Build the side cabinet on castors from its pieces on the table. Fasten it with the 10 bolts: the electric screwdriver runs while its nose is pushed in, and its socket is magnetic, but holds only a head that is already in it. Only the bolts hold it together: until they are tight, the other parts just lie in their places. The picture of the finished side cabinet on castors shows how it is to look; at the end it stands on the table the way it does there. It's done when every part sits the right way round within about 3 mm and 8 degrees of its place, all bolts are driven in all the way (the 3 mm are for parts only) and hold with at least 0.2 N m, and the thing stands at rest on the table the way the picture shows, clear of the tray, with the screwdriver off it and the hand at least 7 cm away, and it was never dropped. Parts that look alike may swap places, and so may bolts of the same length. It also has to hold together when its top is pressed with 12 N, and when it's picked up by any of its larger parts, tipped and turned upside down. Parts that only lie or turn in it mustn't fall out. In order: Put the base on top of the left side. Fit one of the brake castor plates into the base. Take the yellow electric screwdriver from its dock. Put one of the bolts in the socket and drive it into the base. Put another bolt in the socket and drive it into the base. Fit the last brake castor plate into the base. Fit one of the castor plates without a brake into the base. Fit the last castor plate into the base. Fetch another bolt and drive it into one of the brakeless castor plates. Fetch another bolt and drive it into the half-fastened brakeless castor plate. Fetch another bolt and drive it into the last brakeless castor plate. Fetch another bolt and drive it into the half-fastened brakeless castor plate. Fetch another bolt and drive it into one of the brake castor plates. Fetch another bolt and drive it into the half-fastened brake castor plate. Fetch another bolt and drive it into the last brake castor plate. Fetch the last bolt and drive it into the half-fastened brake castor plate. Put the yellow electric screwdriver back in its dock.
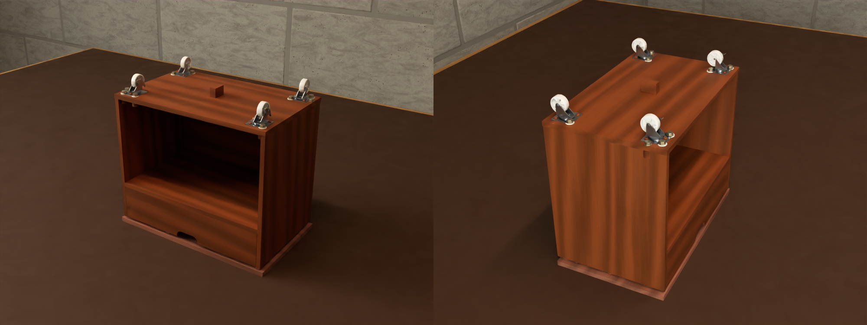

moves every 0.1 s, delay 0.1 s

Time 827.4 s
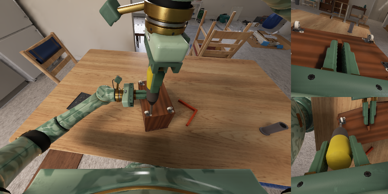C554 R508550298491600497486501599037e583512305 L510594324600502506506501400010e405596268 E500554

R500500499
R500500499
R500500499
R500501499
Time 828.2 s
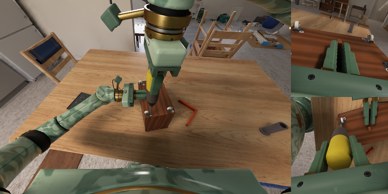C554 R508552298491600497486501599037e583513305 L510594324600502506506501400010e405596268 E500554

R501502500
R500498499
hold
hold
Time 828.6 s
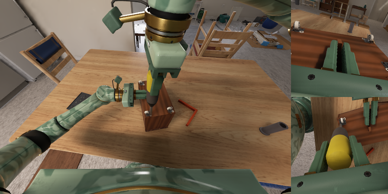C554 R508553298490600497486501599037e584514305 L510594324600502506506501400010e405596269 E500554

R500499500
hold
hold
hold
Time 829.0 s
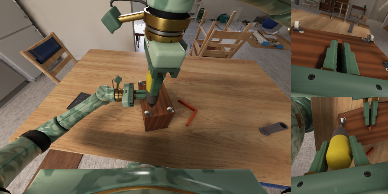C554 R508553298491600497486501599037e583514305 L510594324600502506506501400010e405596269 E500554

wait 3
R500500500
R498500500
R497500500
R499500498
R502500497
R503501498
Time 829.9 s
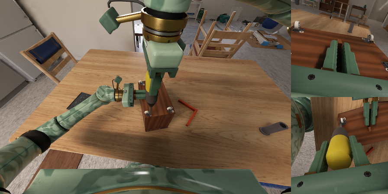C554 R507553298492600498486501599037e583513305 L510594324600502506506501400010e405596269 E500554

R504501500
R502500502
R499500504
R496500502
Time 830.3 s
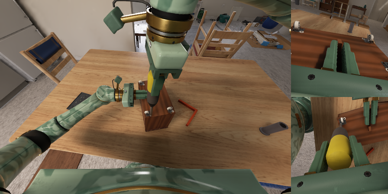C554 R508553298490599497486501599037e584514305 L510594324600502506506501400010e405596269 E500554

R496500499
R498499497
R500499497
R501499498
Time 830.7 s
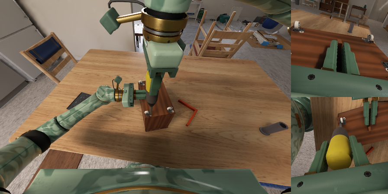C554 R507553298492600498486501599037e583513305 L510594324600502506506501400010e405596269 E500554

R501499500
R501500501
R501501500
R500502500
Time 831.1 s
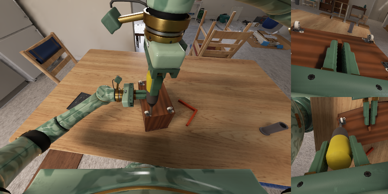C554 R508553298491600497486501599037e583513305 L510594324600502506506501400010e405596269 E500554

R500502500
R500502500
hold
hold
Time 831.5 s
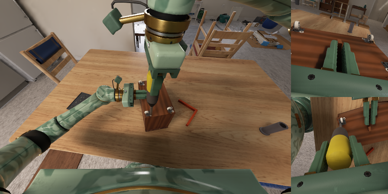C554 R508553298491600497486501599037e584514305 L510594324600502506506501400010e405596269 E500554

hold
hold
hold
R499501499
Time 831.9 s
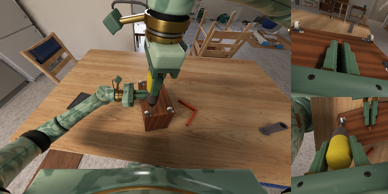C554 R508553298491600497486501599037e584514305 L510594324600502506506501400010e405596269 E500554

hold
R500501499
R501502499
hold
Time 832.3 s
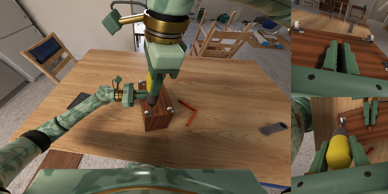C554 R508553298491600498486501599037e584514305 L510594324600502506506501400010e405596269 E500554

R500502499
hold
hold
hold
